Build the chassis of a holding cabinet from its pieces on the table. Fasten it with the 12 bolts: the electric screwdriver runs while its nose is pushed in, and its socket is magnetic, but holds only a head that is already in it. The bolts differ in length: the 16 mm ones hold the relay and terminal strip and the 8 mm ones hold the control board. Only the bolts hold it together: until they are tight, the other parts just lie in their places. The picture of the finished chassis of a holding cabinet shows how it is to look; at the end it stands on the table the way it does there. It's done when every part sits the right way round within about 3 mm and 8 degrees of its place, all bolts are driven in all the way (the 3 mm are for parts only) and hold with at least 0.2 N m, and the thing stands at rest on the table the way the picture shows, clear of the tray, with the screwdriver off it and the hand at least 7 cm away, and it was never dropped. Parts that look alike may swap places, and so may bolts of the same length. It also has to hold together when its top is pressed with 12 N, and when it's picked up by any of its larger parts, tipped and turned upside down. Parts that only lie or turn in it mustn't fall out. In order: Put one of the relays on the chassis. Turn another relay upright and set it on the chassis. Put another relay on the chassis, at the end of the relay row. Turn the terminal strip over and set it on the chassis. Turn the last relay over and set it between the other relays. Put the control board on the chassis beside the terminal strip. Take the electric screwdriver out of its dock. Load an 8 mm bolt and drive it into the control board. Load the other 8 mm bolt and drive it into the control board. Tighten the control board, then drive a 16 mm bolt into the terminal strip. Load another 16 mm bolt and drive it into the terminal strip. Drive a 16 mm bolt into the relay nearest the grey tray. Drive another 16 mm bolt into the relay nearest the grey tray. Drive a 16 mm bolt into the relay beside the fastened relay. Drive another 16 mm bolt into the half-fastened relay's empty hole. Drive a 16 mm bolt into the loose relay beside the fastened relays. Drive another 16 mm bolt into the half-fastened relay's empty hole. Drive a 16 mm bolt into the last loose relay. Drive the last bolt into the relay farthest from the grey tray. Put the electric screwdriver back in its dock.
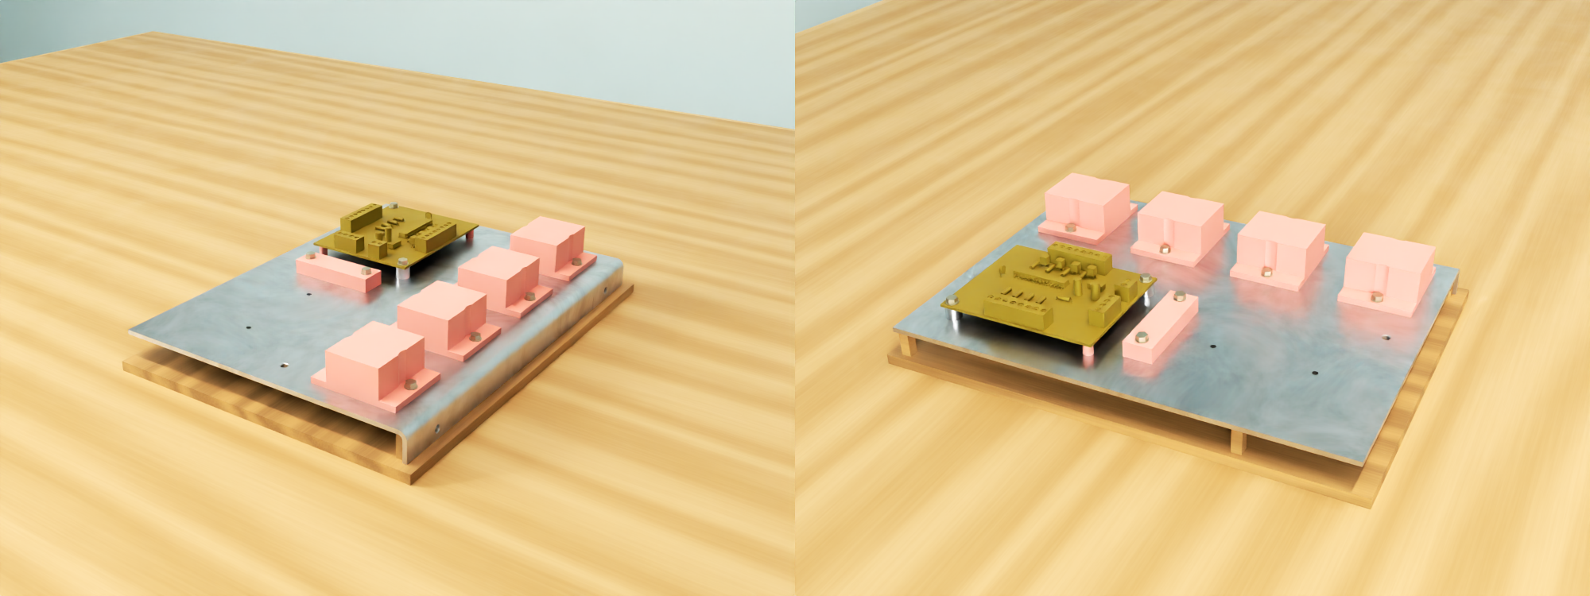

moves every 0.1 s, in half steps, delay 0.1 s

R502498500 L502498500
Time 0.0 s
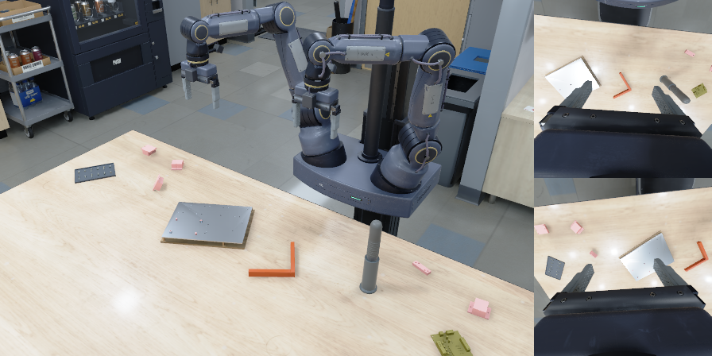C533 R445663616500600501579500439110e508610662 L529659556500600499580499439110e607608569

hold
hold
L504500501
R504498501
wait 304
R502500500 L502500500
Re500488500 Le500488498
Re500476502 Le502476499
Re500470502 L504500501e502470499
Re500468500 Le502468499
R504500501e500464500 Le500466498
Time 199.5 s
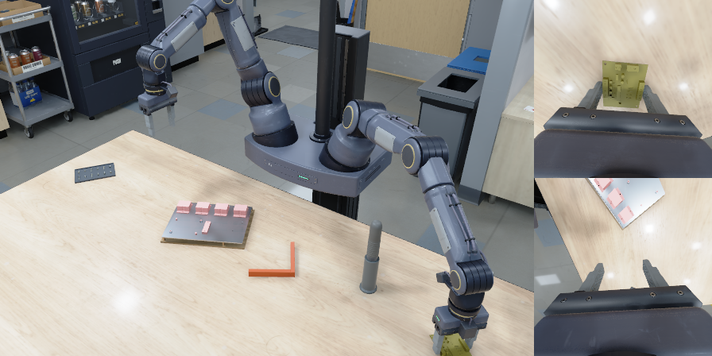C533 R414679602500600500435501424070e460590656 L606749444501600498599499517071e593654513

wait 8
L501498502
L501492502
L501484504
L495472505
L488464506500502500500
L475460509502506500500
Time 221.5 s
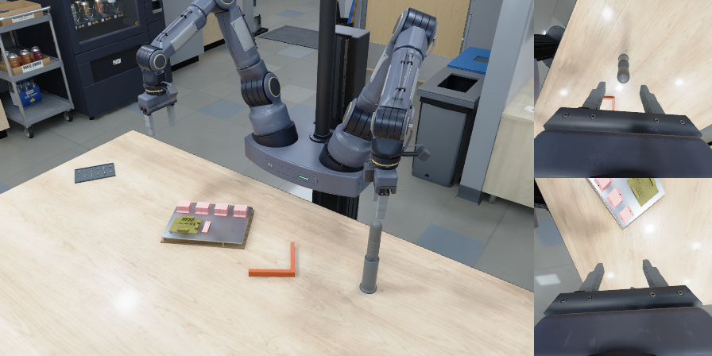C533 R414679602500600500435501424070e460590656 L563683496499600500493500400062e591592563

L498560500
L498570500
L500576500
L502572500
L504562501
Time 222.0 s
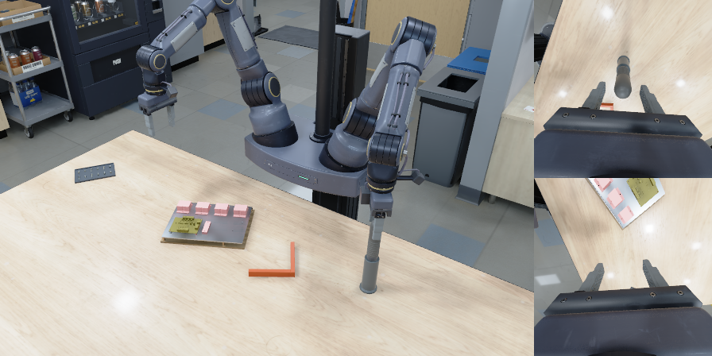C533 R414679602500600500435500424070e460590656 L563700496499600500493500400062e588596554

L503544503e500516473
L503526503
L501510502
hold
hold
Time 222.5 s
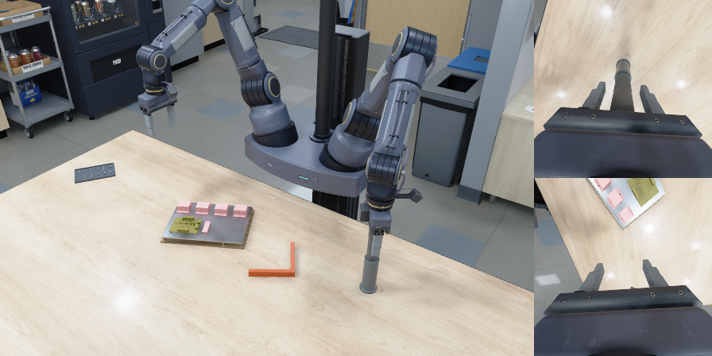C533 R414679602500600500435500424070e460590656 L563711496499600500493500400062e588599548

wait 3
L499500504
L499500504500500500460
L500498502500500500460
L500498502500500500460
hold
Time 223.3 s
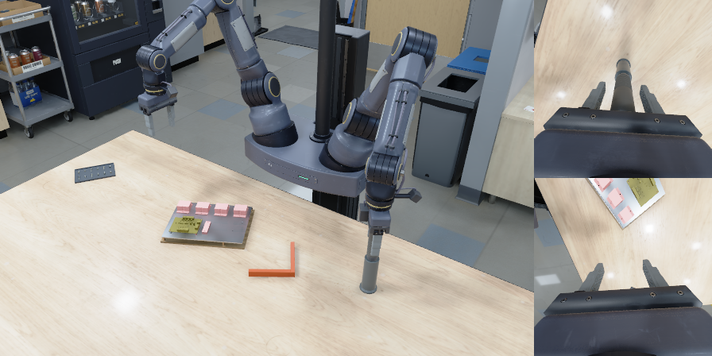C533 R414679602500600500435501424070e460590656 L563711496499600500493500400058e588599548

L501498502500500500460
L501498502500500500463
L501498502
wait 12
L501490502
L501480502
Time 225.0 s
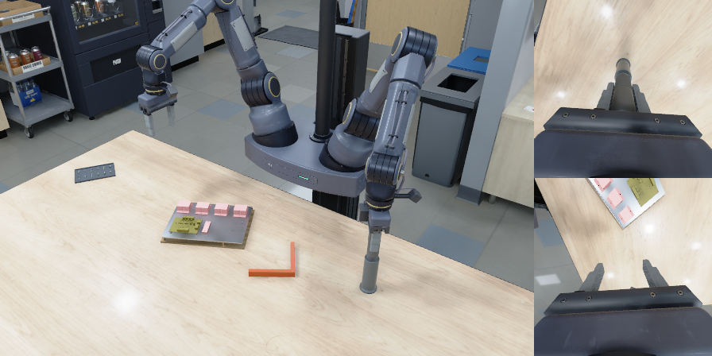C533 R414679602500600500435501424070e460590656 L563711496498600500493500400031e588599548

L500460500
L499438498
L500418498
L501410502
L503406505
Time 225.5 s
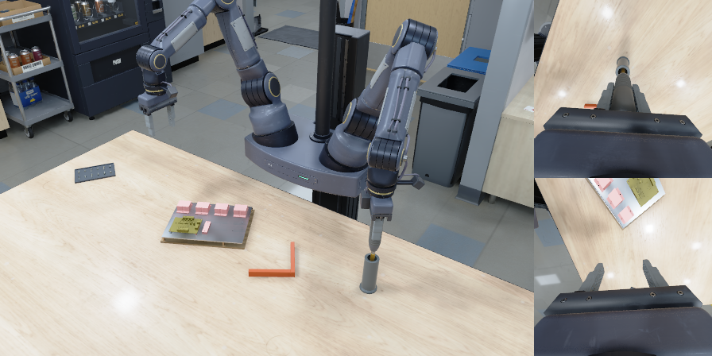C533 R414679602500600500435501424070e460590656 L563699496499600501493500400031e589596555

L505410505
L503418503
L500424502
L498444501
L498464501
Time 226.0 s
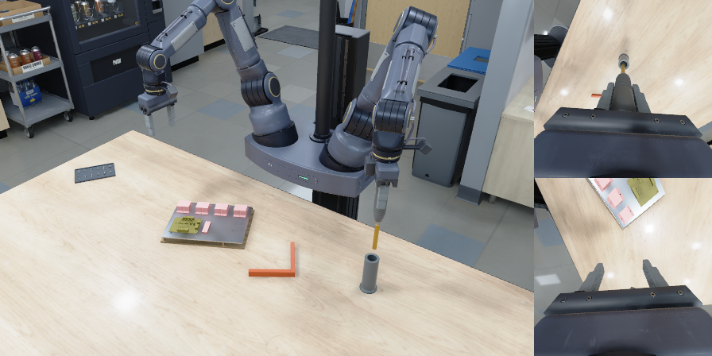C533 R414679602500600500435501424070e460590656 L564676497499600500493500400031e592592565

L500482502
hold
hold
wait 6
B500498500
B499493500
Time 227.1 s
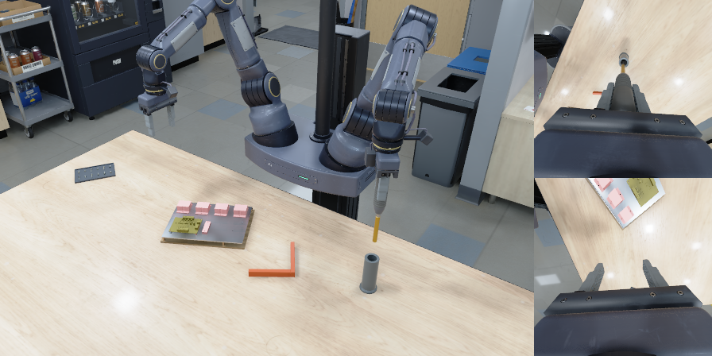C533 R414679602500600500435501424070e460590656 L563671497499600500493500400031e592591566

B498484500
B497473500
B496464501
B494456501
B493449501
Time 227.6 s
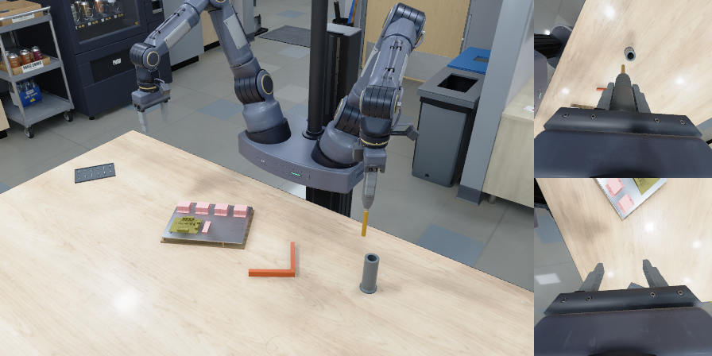C533 R406679609500600501435501424070e452590664 L555671504498600501493500400031e584591574

B493444501
B493438501
B492434501
B491433501
B491432501
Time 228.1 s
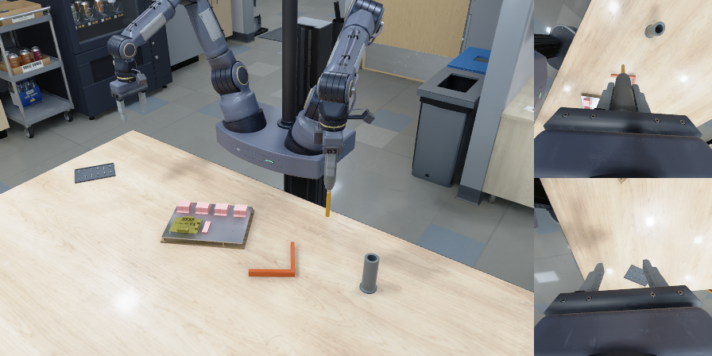C533 R383680631500600500435501424070e429590686 L533671527499600500494500400031e561591597

L499494504 B492435501
B492437501
B492441501
B493446501
B494452501
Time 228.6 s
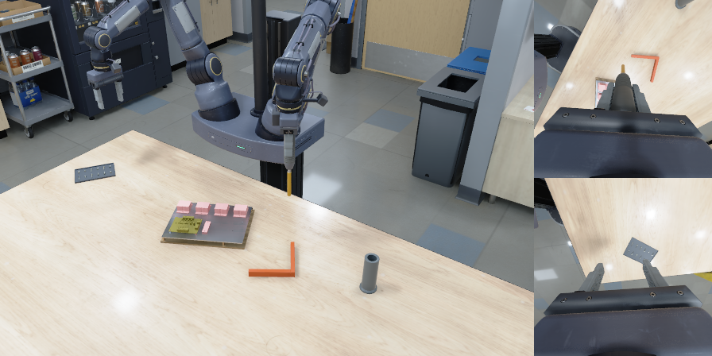C533 R358680656500600500435501424070e404590711 L508671552499600500494500400031e536591622

B495462500
B497471500
B498480500
B499490500
hold
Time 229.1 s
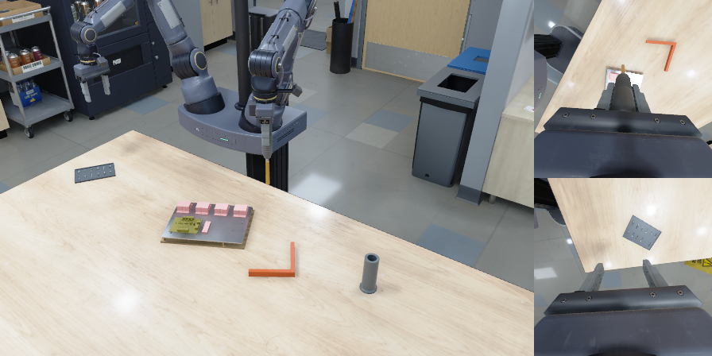C533 R344680669501600500436501423070e390590724 L494671566499600500494500400031e522591635

hold
hold
hold
hold
hold
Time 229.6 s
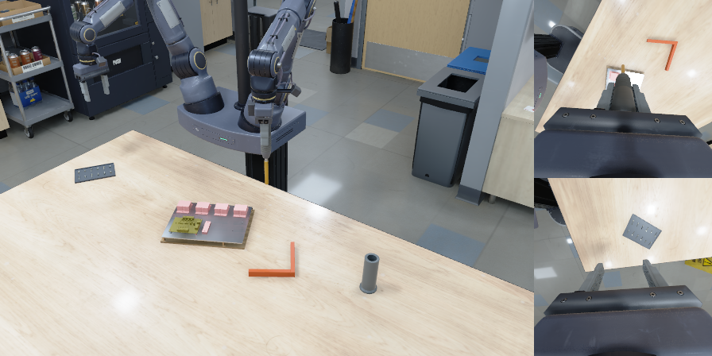C533 R343679670500600500436501424070e389590725 L494671566499600500494500400031e522591636

hold
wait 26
R500504502500502500503 L497496505
R496512499 L489498510500498500500
R490526498500506500491 L476498515500494500500
R483542494500512500500 L460498522500490500500
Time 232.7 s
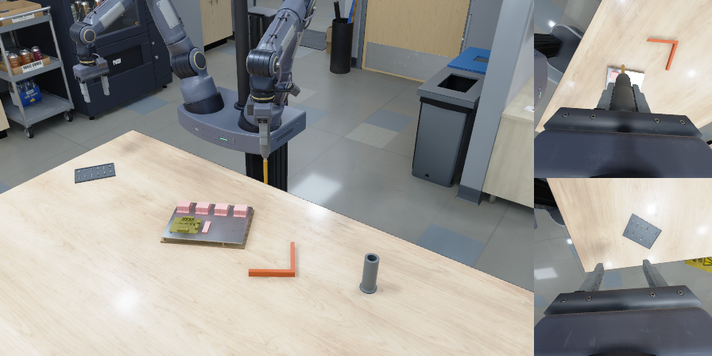C533 R343681669500600500435501424070e389590724 L493671567499600500495500400031e522591636

R476558490500516500481 L444500530500486500500
R471572485500518500500 L427504539500482500500
R467578484498522500489 L418506545500480500500
R465582482498524501500 L415504548500478500500
R463584481500524502489 L416504552500478502500
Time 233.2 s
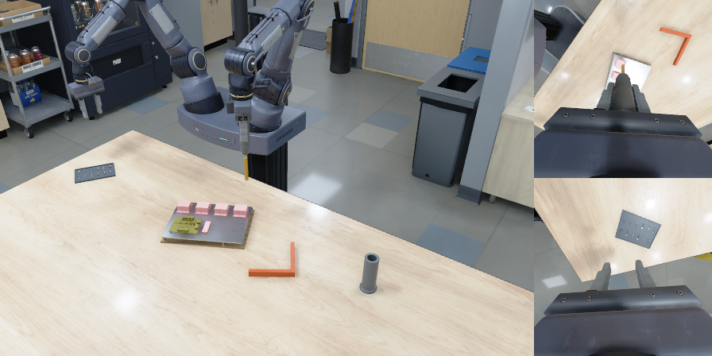C533 R336698666501600501424501435040e381595711 L476673575499600500509500400031e520591636

R461582483500522502500 L418504551500478502500
R459584484500522500489 L416504550500478500500
R461584483500524500500 L411502547500478500500
R467586482500522502493 L407500548500478500500
R475580486498516501500 L409496549500476502500
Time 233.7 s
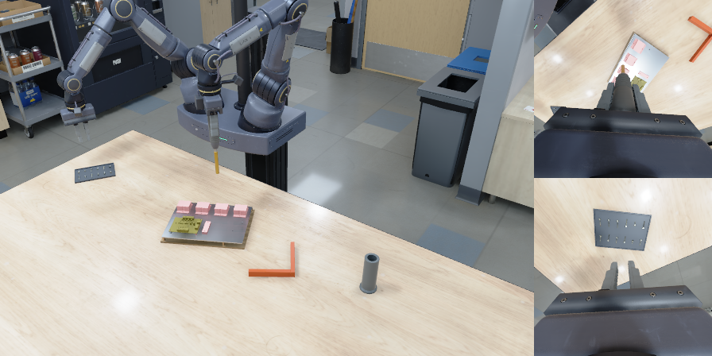C533 R325722660501600501411501454018e368609695 L452674588499600499530500405031e514591631

R481570492498512501500 L408496552500476502500
R489558495500510502500 L405500554500478502500
R494540499 L408502550500478500500
R500524500500502500500 L411502549500478500500
R500512500498500500503 L416504550500478502500
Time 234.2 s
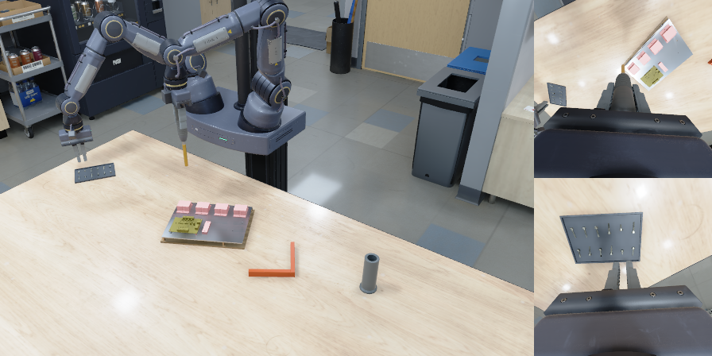C533 R320740658500600501407501464011e361621687 L426675601499600499550499414031e498593625

R502504500 L421504549500480502500
L430502543500482502500
L440502537500484502500
R502498500500500500495 L457500527500488502500
L471498518500492500500
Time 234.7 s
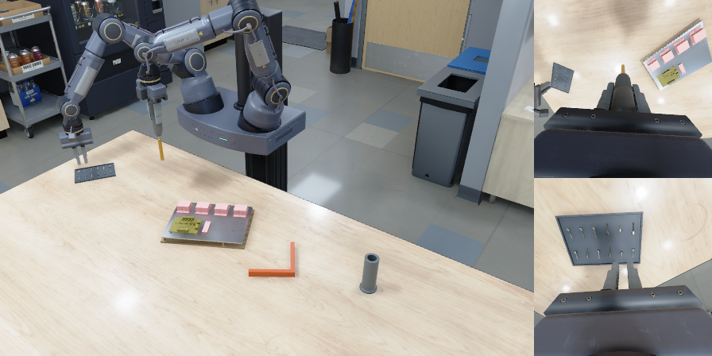C533 R320742657501600500407501464014e360622687 L405676613499600498565499424031e481596624

L486498509500496500500
L497498503
hold
hold
hold
hold
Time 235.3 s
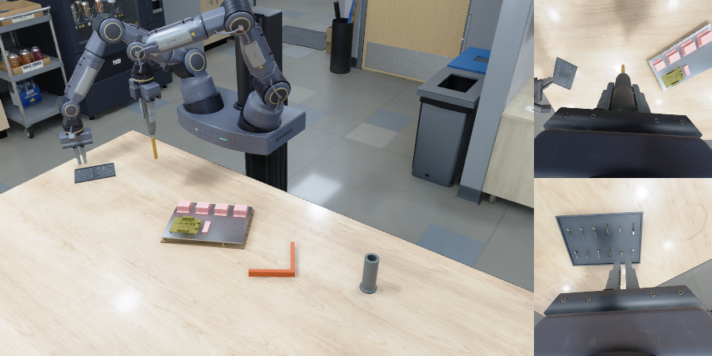C533 R320742657501600500407501464008e360623687 L400677615499600498568499427031e477597625

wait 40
R504502499500504502500
R504508499501506502500
R505516497502508500500
R503520497500508500500
R502520500
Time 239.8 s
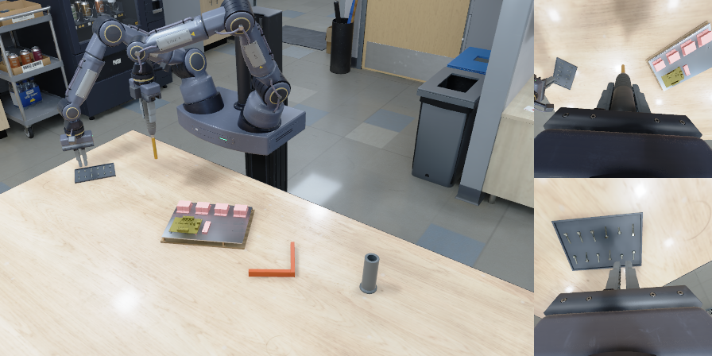C533 R321744657500600501405500469008e361624685 L400677615499600498568499427031e477597625

R500514500
R502508500
R504504501
hold
hold
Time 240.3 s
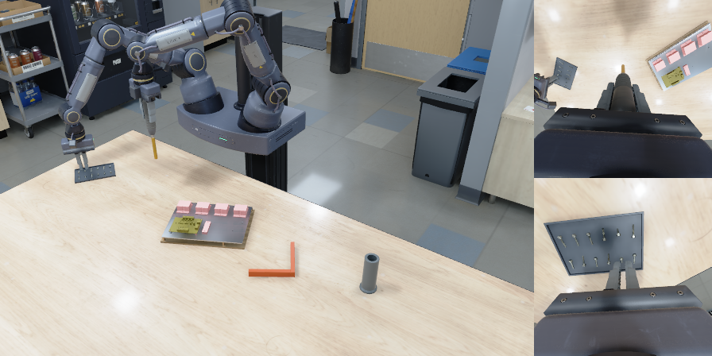C533 R321748657500600501405500469008e359627683 L400677615499600498568499427031e477597625

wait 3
R501500502
R502502500
R502504500
R502506499
R502506500
R501506502
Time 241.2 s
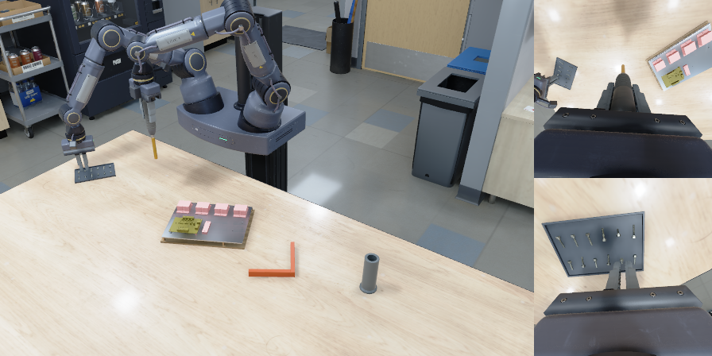C533 R321749657500600501405500469008e359628683 L400677615499600498568499427031e477597625

R502498500
hold
hold
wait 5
R501498502500502500492
hold
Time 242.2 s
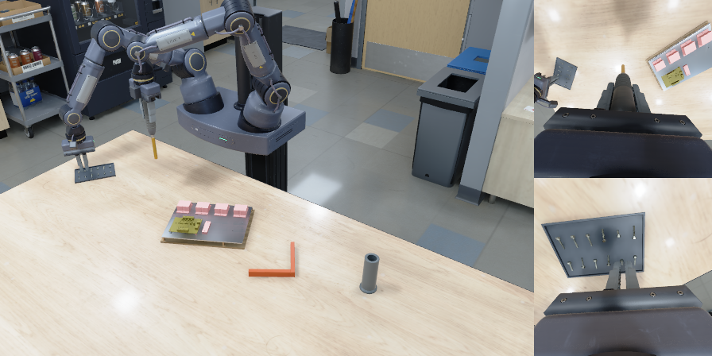C533 R321749657500600500405500469008e359628683 L400677615499600498568499427031e477597625

hold
hold
hold
hold
hold
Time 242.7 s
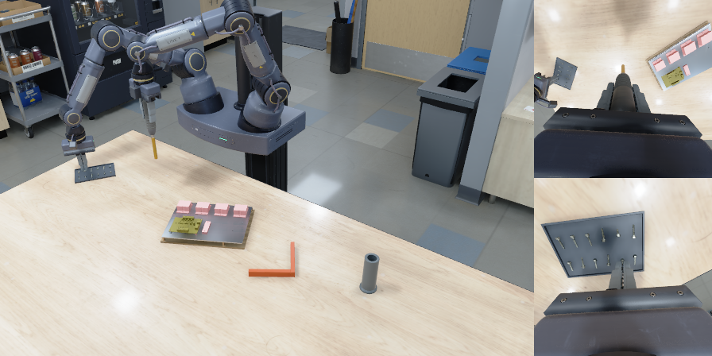C533 R321749657500600501405500470002e359628683 L400677615499600498568499427031e477597625

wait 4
R502494500
R502486500
R507476497500498498500
R515468495499494496500
R534466485497486487500
R553462475495478478500
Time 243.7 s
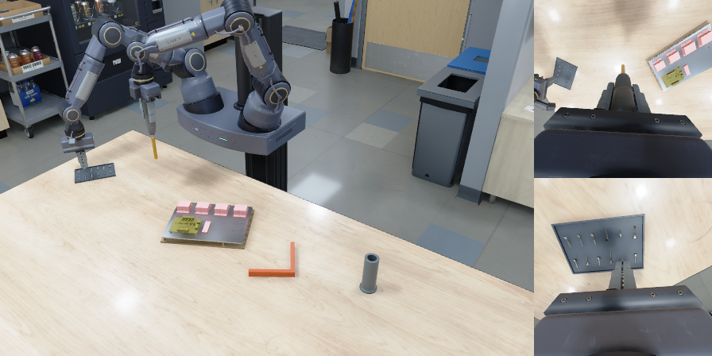C533 R322745656502600500405502468002e360625684 L400677615499600498568499427031e477597625

R572466465493472470500
R590472459491466461500
R597480455487462458500
R598484451483460457500
R602482448480462454500
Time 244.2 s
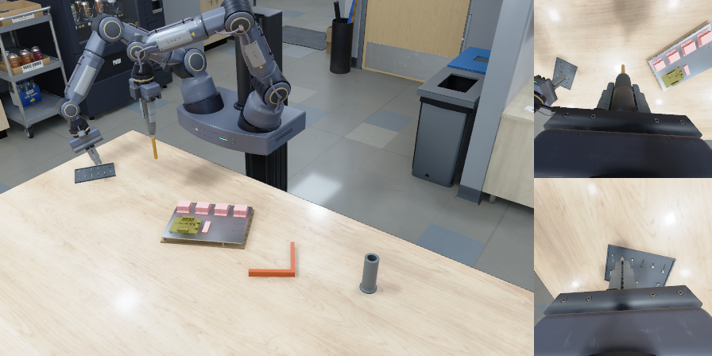C533 R342737647531595497422524443002e359624688 L400677615499600498568499427031e477597625

R606480449477464456500
R602478448473466457500
R596476448471468456500
R592478450469470458500e476562490
R595482452465472457500
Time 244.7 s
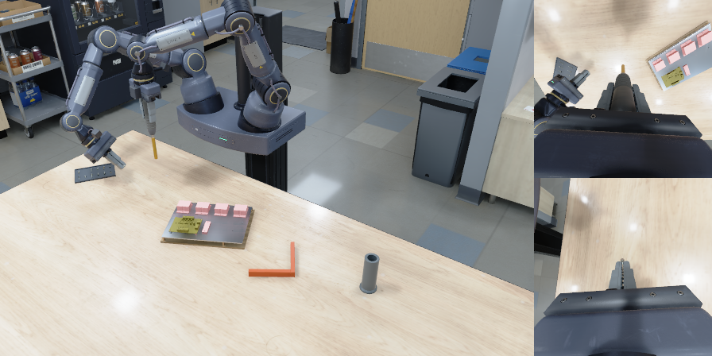C533 R369732632568573496459533415002e353634686 L400677615499600498568499427031e477597625

R597480455463476456500
R599476455461480456500
R585478460466482461500
R567484466472486469500
R548490478480492479500
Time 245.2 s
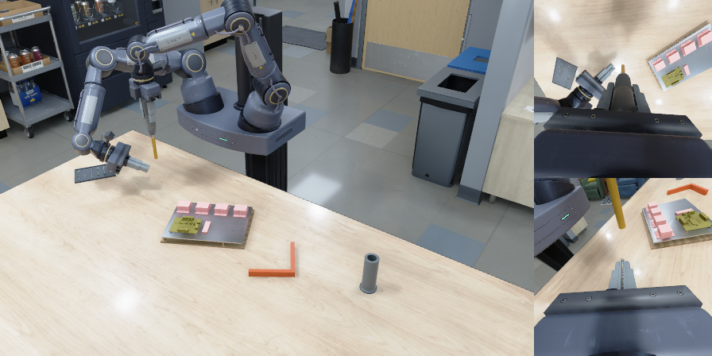C533 R394726620592539495490511401002e349652681 L400677615499600498568499427031e477597625

R534492487487496487500
R515494495494498492500
hold
R502500500
hold
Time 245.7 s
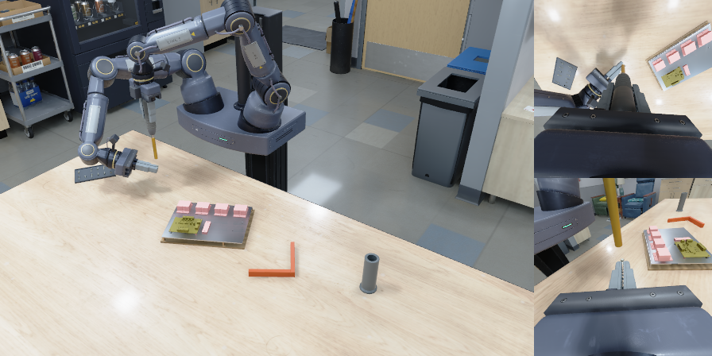C533 R401725616596526496496501400002e350659679 L400677615499600498568499427031e477597625

hold
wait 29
L502504500
L502514499
L503520497
L502520499
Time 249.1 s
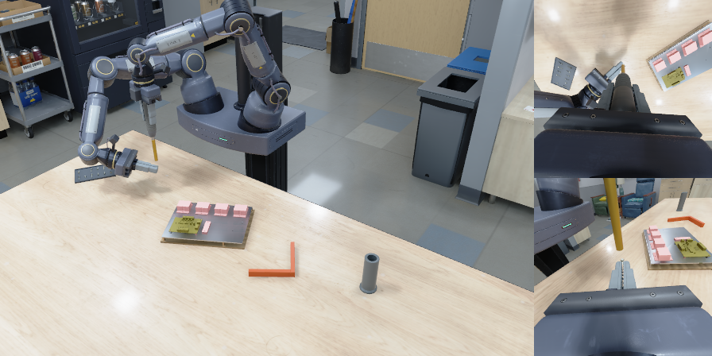C533 R401725616596527496496501400002e350659679 L400679615499600498568499427031e476598625

L502518500
L501514502
L501510502
L502506500
L502506500
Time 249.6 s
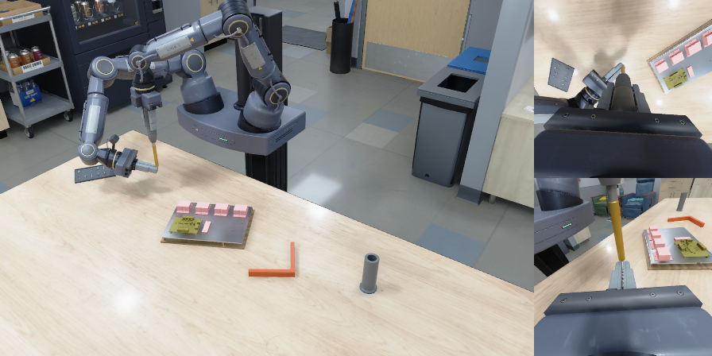C533 R401725616596527496496501400002e350659679 L400684615499600498568499427031e475599624

R502496500 L502508500
R502494500498500500500 L502510500
L502510500
hold
L502508500
